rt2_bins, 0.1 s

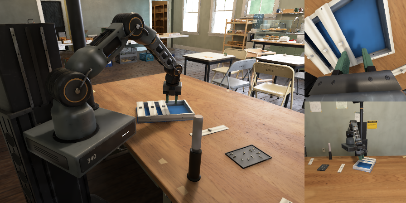R 170 546 99, -11 18 -98, 91 41 -3, 36. Base. Camera 621 -388 514, -49 79 -38, 85 52 -2

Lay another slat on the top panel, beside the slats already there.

0 145 123 128 124 128 109 158 128 128 128
